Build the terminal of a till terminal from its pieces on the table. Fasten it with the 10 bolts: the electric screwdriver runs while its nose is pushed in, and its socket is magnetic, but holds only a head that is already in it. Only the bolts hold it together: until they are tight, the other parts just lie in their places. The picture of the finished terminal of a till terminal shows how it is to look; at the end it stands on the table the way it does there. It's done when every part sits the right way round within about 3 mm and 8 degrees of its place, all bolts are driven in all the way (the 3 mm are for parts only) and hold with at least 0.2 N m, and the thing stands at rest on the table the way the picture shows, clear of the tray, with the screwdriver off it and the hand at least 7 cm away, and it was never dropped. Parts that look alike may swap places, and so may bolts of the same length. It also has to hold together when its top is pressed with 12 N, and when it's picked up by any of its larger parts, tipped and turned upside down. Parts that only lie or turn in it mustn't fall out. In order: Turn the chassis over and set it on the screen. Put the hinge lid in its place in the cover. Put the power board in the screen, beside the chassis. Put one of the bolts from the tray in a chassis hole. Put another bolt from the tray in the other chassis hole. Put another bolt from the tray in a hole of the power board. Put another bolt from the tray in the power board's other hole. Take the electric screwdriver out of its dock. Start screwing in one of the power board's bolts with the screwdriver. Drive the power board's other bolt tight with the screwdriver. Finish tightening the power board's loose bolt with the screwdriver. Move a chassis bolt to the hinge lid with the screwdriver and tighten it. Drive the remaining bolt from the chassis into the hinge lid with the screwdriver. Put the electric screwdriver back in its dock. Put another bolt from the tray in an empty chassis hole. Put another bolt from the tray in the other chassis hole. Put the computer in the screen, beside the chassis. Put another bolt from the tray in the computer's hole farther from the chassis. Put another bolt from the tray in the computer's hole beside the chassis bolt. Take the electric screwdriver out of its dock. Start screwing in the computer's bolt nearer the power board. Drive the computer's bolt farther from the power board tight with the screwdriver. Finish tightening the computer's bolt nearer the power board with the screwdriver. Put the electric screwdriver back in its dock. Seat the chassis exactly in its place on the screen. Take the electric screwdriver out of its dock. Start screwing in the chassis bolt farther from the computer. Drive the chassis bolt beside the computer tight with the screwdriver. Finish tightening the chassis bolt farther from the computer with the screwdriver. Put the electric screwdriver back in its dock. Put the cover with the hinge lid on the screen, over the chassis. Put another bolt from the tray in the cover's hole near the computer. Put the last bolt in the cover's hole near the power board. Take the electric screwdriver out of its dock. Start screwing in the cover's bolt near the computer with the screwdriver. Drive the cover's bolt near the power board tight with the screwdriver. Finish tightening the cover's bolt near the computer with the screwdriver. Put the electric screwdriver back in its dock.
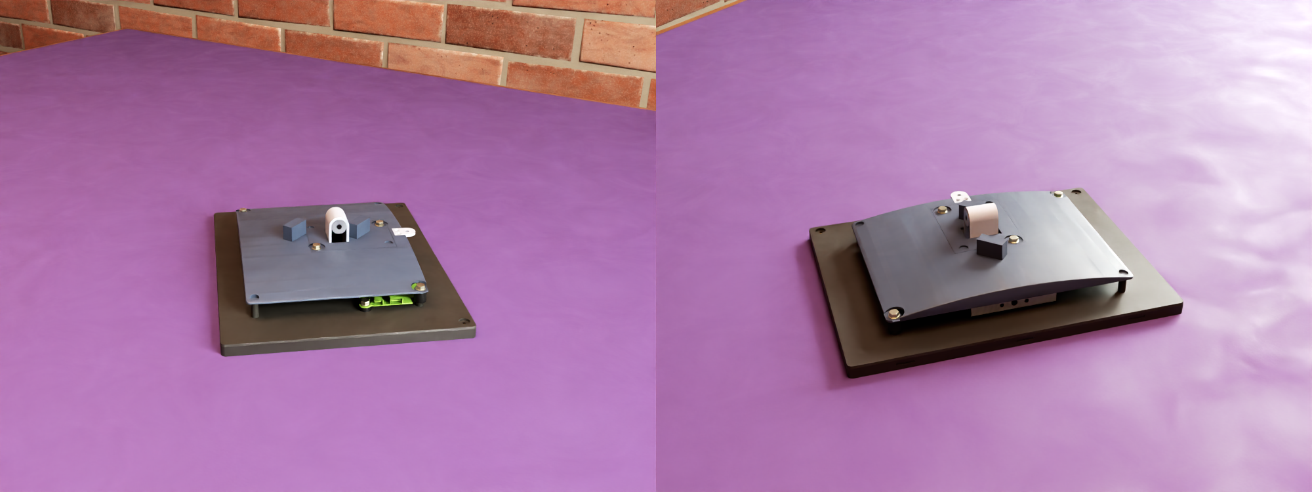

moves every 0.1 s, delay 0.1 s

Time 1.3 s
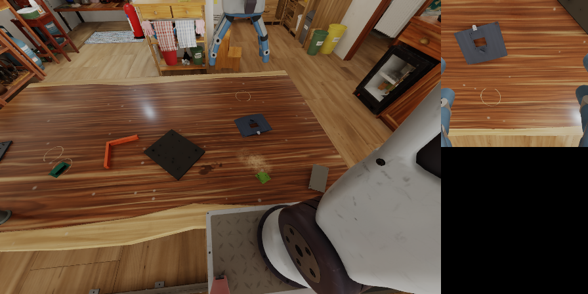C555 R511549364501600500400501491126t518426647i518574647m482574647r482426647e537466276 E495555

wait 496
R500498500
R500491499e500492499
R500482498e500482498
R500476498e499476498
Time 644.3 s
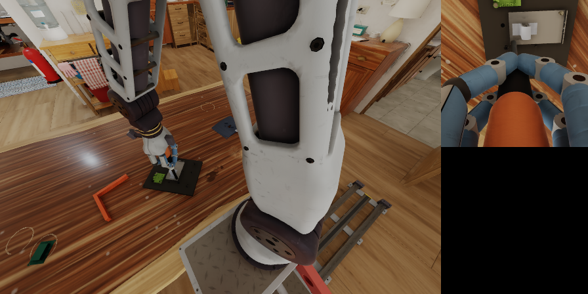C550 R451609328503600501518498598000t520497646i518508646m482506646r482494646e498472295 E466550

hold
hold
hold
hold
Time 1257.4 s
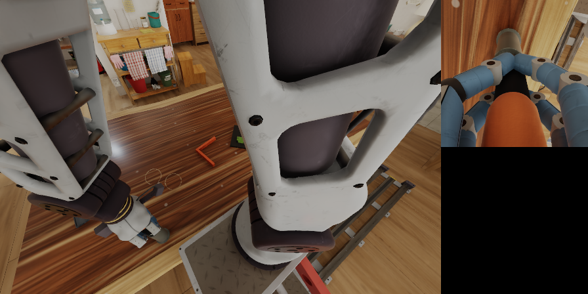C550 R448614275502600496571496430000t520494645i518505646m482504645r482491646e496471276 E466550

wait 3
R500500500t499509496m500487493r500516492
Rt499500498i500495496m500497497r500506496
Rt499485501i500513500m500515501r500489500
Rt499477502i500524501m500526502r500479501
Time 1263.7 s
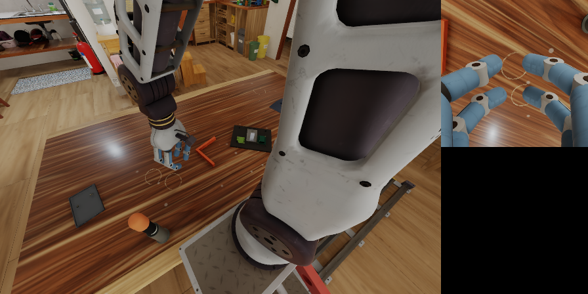C550 R464598324500600496445497416023t518479646i518518646m482519646r482481646e516467284 E466550

R524516548502550498500m500503500r500498500
R527515545501550498500
R531515543501550499500i500501500
R535515540501550499500
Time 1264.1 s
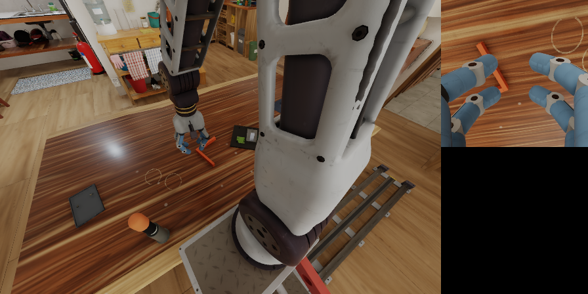C550 R477605346499600497402499482030t518477647i518522647m482523646r482477646e511470298 E466550

R538515539501550499500
R541514537501549498500
R544513535501549498500
R544512534501550499500
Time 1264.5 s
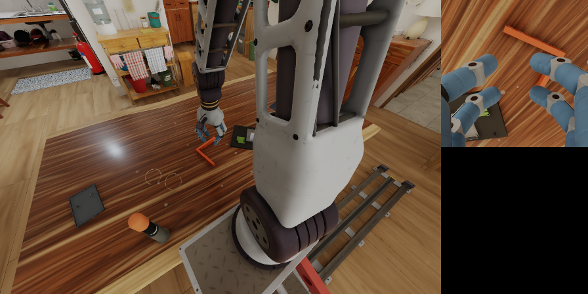C550 R493611361499600498414500550030t518477647i518523647m482523646r482477646e514473309 E466550

R543511535501550499500
R543512535501550499500
R543513534501549499500
R543513533500546499500
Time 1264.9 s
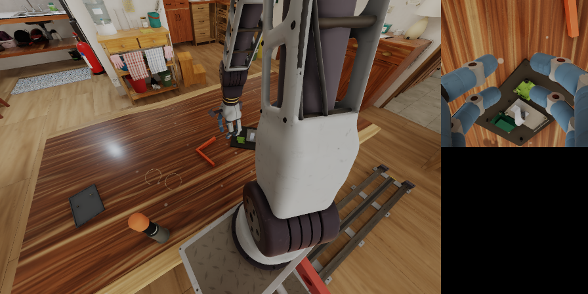C550 R511616375499600499468500595030t518477647i518523647m482523646r482477646e521477321 E466550

R543511531500541499500
R543513531501532499500
R541517532501522499500
R533523528500512499500
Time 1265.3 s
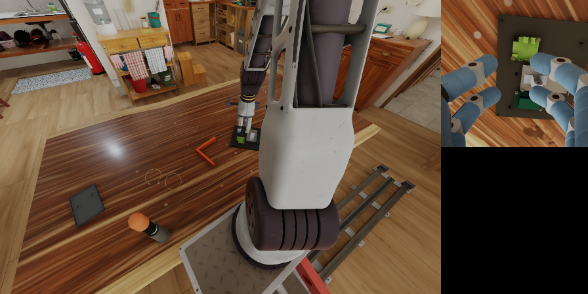C550 R529622388499600500516500599030t518477647i518523647m482523646r482477646e529483333 E466550

R524527521500505499500
R514525512
R507520505
R502512501
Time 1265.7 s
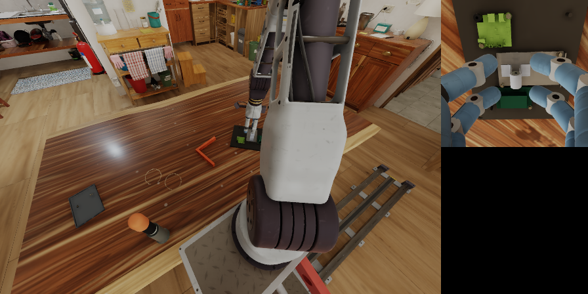C550 R536632394500600499520501598030t518477647i518523647m482523646r482477646e533490343 E466550

hold
hold
hold
hold
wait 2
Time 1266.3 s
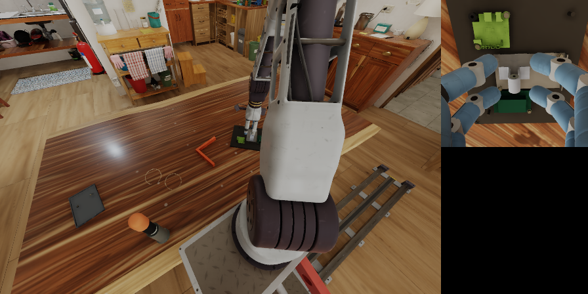C550 R536633394500600500520500598030t518477647i518523647m482523646r482477646e533491343 E466550

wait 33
R500503500
R501506500
R501509499
R501510500
R501509500
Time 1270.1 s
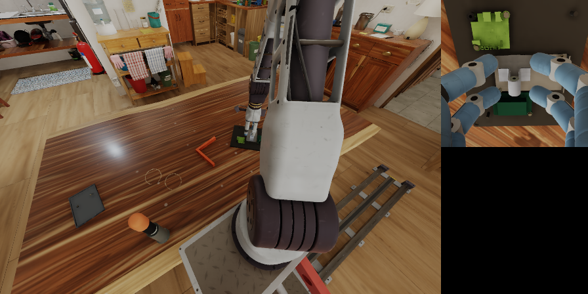C550 R537636394500600500520500598030t518477647i518523647m482523646r482477646e533493345 E466550

R501506500
hold
hold
hold
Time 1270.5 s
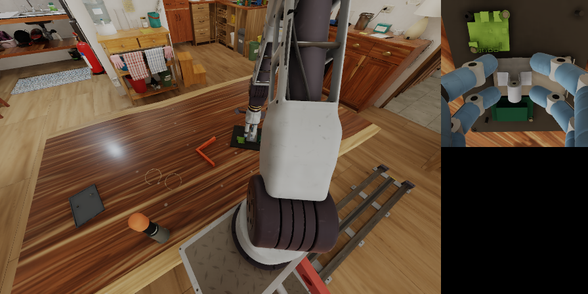C550 R537638394500600500520500598030t518477647i518523647m482523646r482477646e533494346 E466550

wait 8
R499501501
R499503501
R500505501
R500505500e500505500
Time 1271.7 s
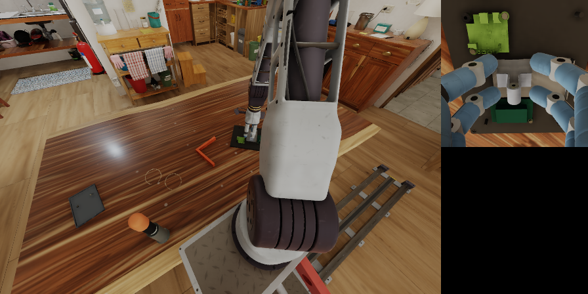C550 R537639394500600500520500598030t518477647i518523647m482523646r482477646e533495347 E466550

R500504500
hold
hold
hold
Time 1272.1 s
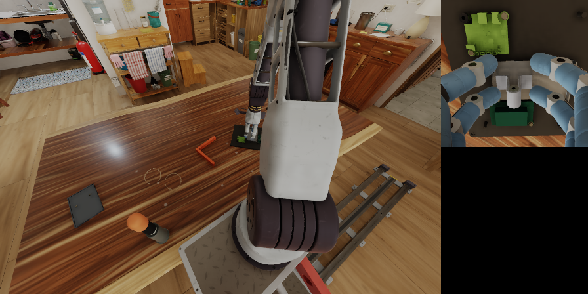C550 R537638394500600500520500598030t518477647i518523647m482523646r482477646e534494347 E466550

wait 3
Rt500501500i500499500
Rt500504500i500495500m500496500r500504500
Rt500505500m500495500
Rt500505500i500495500r500505500
Rt500505500i500495500m500495500r500505500
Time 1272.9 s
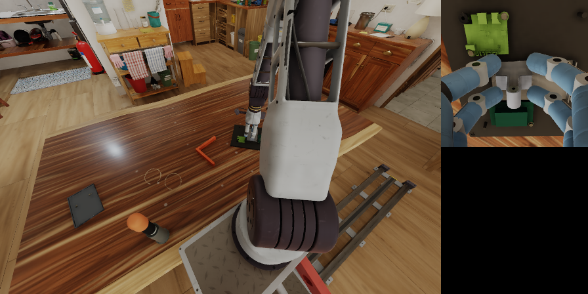C550 R537638394500600500520500598022t518481647i518519647m482520646r482480646e533494347 E466550

Rt500505500i500495500m500495500r500505500
Rt500505500i500495500m500495500r500505500
Rt500505500i500494500m500495500r500505500
Rt500505500i500494500m500495500r500499500
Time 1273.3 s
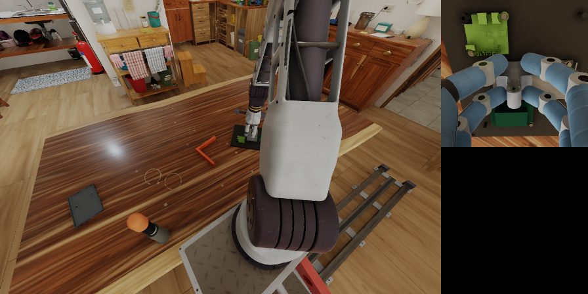C550 R537638394500600500520500598009t518488647i518513647m482514647r482485647e533494347 E466550

Rt500505500i500494500m500499500r500499500
Rt500505500i500494500
Rt500505500i500495500m500501500
Rt500503499i500495498m500494498r500506498
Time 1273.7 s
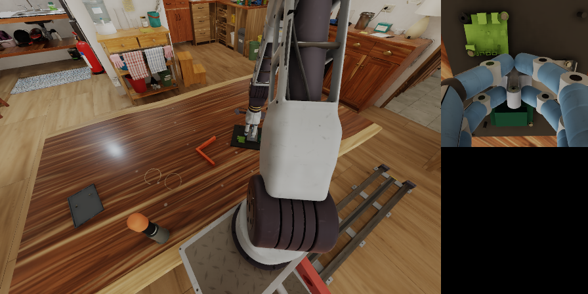C550 R537638394500600500520500598000t518493647i518507647m482513647r482485647e533494347 E466550

Rt500507497i500489495m500487496r500513496
Rt500511494i500483491m500481492r500518493
Rt500511494i500483491m500481492r500518493
hold
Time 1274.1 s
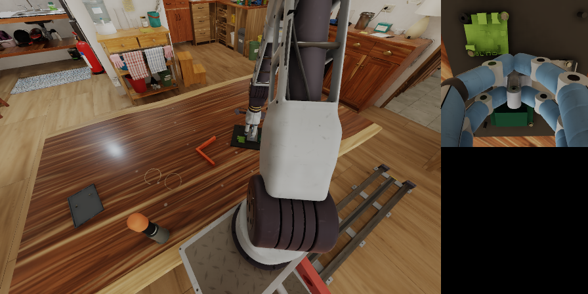C550 R537639394500600500520500598000t518495646i518505647m482510646r482487646e534494347 E466550

hold
hold
hold
hold
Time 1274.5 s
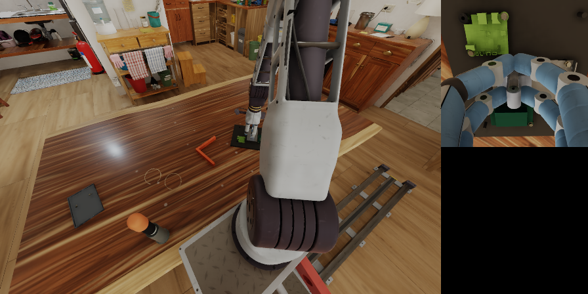C550 R537638394500600500520500598000t518495646i518505646m482510647r482487646e534494347 E466550

hold
hold
hold
hold
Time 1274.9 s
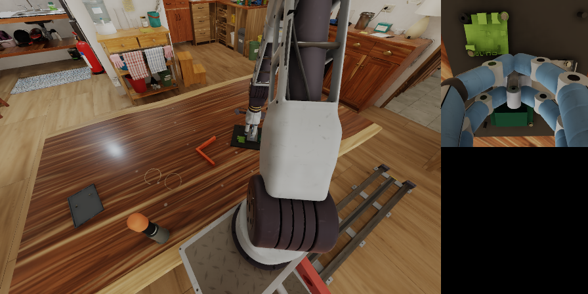C550 R537638394500600500520500598000t518495646i518505646m482510647r482487646e534494347 E466550

hold
hold
hold
hold
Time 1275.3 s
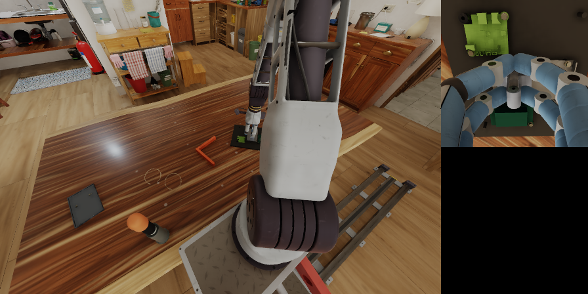C550 R537638394500600500520500598000t518495646i518505646m482510647r482487646e534494347 E466550

hold
hold
R500499500
R501497499
R501496499
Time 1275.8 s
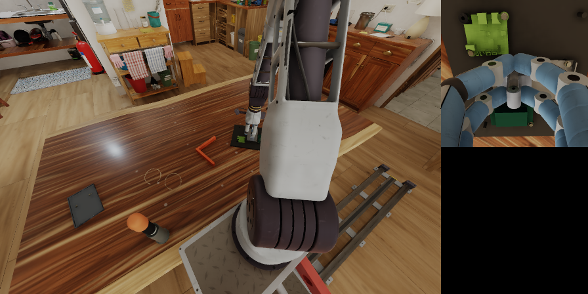C550 R537638394500600500520500598000t518495646i518505646m482510647r482487647e534494346 E466550

R500496500
hold
hold
R500500500
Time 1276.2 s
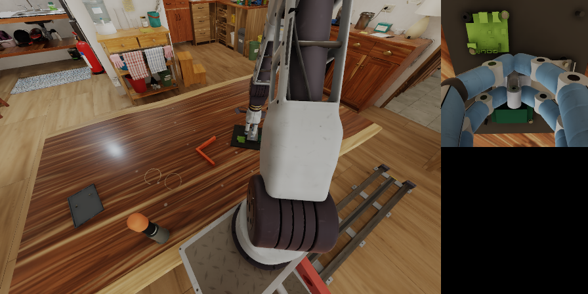C550 R537637394500600500520500598000t518495646i518505646m482511647r482487646e534493346 E466550

hold
hold
hold
hold
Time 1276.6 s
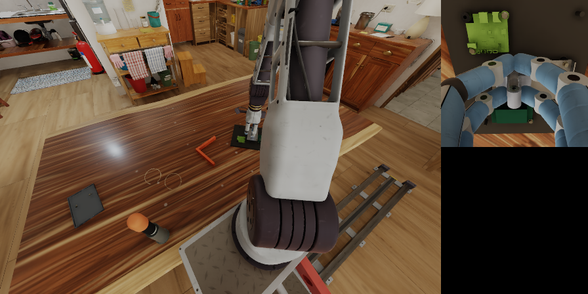C550 R537637394500600500520500598000t518495646i518505646m482511647r482487646e534493346 E466550

hold
hold
R500500500
hold
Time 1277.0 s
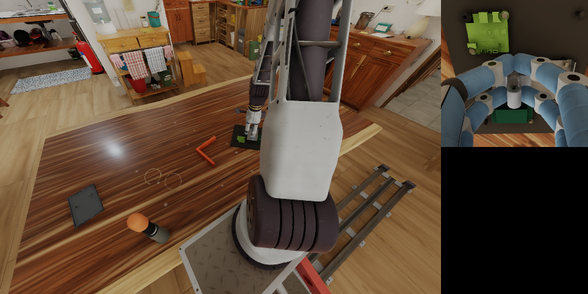C550 R537637394500600500520500598000t518495646i518505646m482511647r482487646e534493346 E466550

hold
hold
hold
hold
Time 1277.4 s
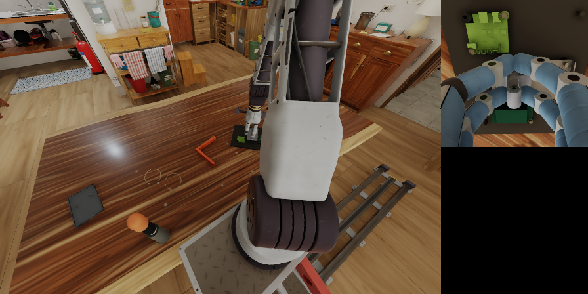C550 R537637394500600500520500598000t518495646i518505646m482511647r482487646e534493346 E466550

hold
hold
R500498500
R500497500
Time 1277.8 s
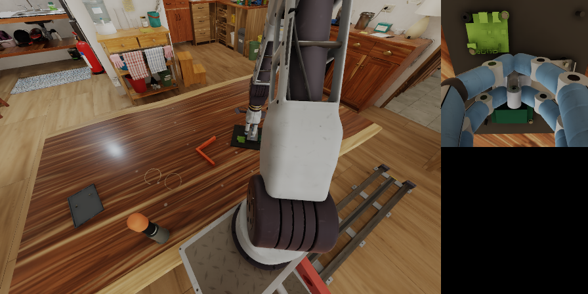C550 R537637394500600500520500598000t518495646i518505646m482511647r482487646e533493346 E466550

R500496500
hold
hold
hold
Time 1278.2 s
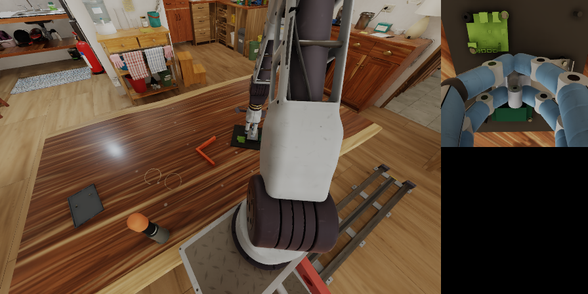C550 R537636394500600500520500598000t518495646i518505646m482511647r482488646e533493345 E466550

hold
hold
hold
hold
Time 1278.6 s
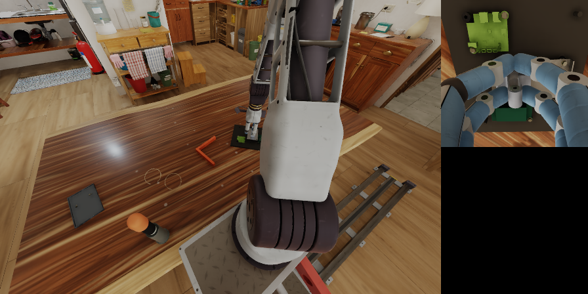C550 R537636394500600500520500598000t518495646i518505646m482511647r482488646e533493345 E466550

hold
hold
hold
hold
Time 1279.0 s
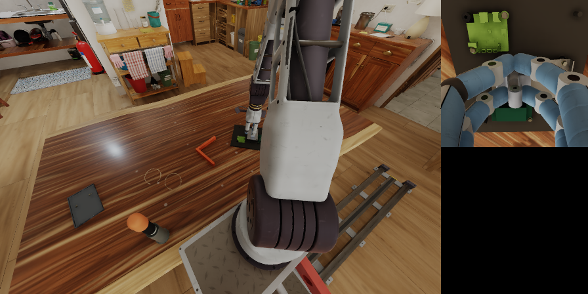C550 R537636394500600500520500598000t518495646i518505646m482511647r482488646e533493345 E466550

hold
hold
hold
hold
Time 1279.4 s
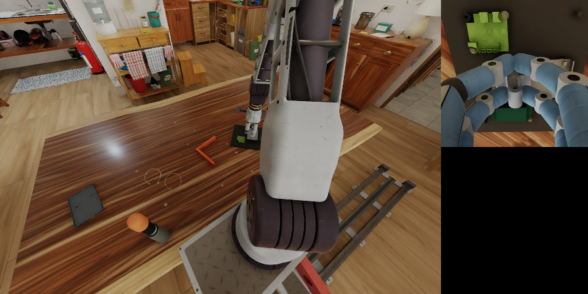C550 R537636394500600500520500598000t518495646i518505646m482511647r482488646e533493345 E466550

hold
hold
hold
hold
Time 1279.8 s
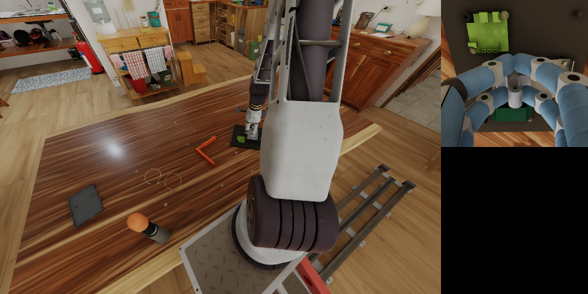C550 R537636394500600500520500598000t518495646i518505646m482511647r482488646e533493345 E466550

hold
hold
hold
hold
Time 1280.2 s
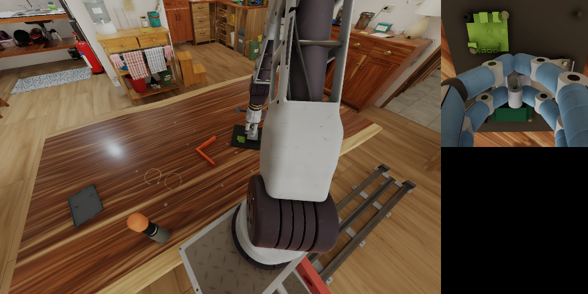C550 R537636394500600500520500598000t518495646i518505646m482511647r482488646e533493345 E466550

hold
hold
hold
hold
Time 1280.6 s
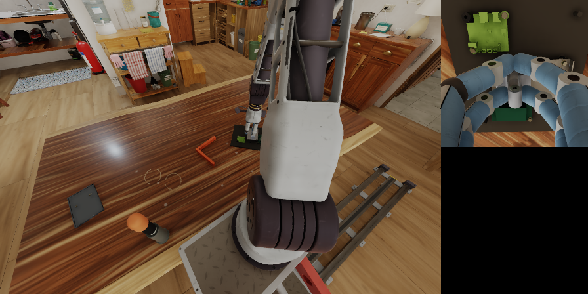C550 R537636394500600500520500598000t518495646i518505646m482511647r482488646e533493345 E466550

hold
hold
hold
hold
hold
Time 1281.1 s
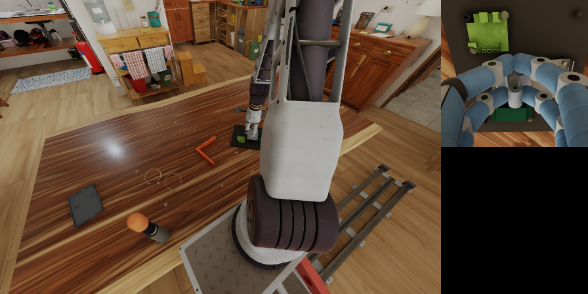C550 R537636394500600500520500598000t518495646i518505646m482511647r482488646e533493345 E466550

hold
hold
hold
hold
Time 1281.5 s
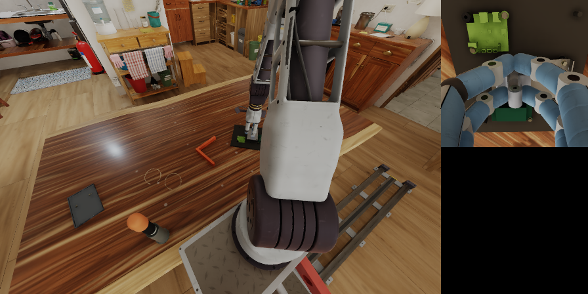C550 R537636394500600500520500598000t518495646i518505646m482511647r482488646e533493345 E466550

hold
hold
hold
hold
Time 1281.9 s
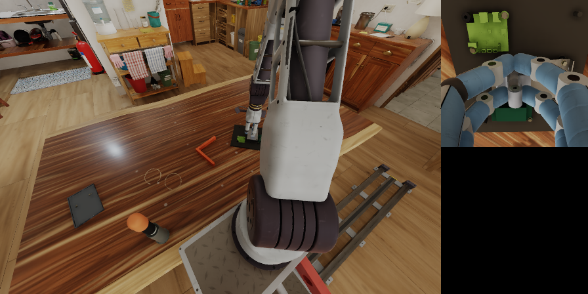C550 R537636394500600500520500598000t518495646i518505646m482511647r482488646e533493345 E466550

hold
hold
hold
hold
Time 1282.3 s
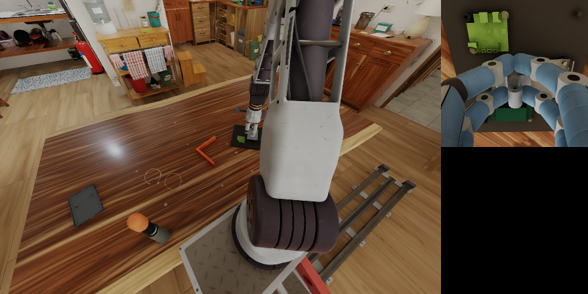C550 R537636394500600500520500598000t518495646i518505646m482511647r482488646e533493345 E466550

hold
hold
hold
hold
hold
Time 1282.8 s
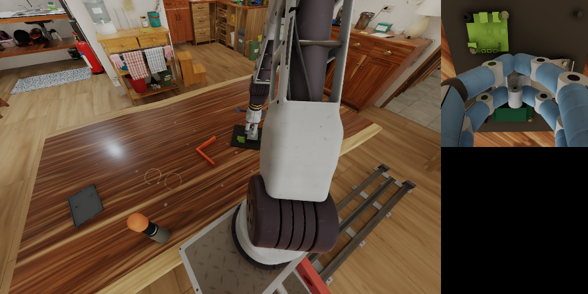C550 R537636394500600500520500598000t518495646i518505646m482511647r482488646e533493345 E466550

R500500499502500500500
R500500499504500500500
R500500500505499501500
R500500500505499501500
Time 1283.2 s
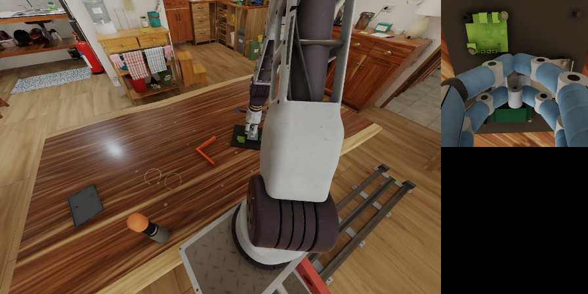C550 R537637394499600504519496598000t518495646i518505646m482511647r482488646e534492344 E466550

R500499500504500500500
R500499500502500500500
hold
hold
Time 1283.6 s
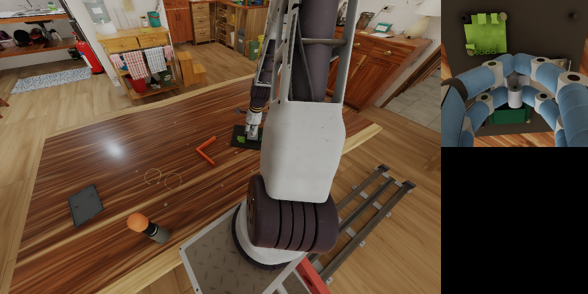C550 R537636394499600507519493598000t518495646i518505646m482511647r482488646e534491343 E466550

hold
R500500500
R500502500
hold
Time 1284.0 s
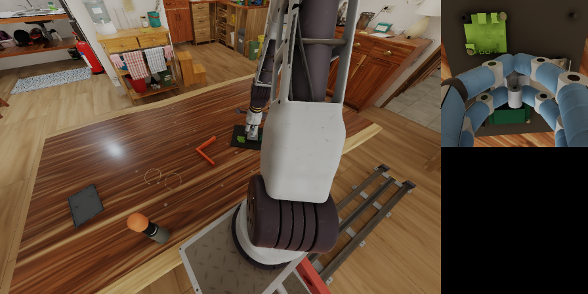C550 R537637394499600507519493598000t518495646i518505646m482511647r482488646e534491344 E466550

R500501500
hold
hold
hold
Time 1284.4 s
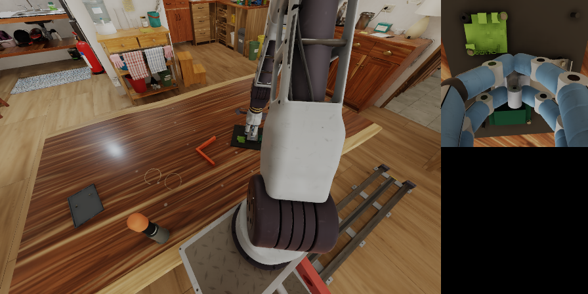C550 R537637393499600507519493598000t518495646i518505646m482511647r482487646e534492344 E466550

hold
hold
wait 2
R500501501
hold
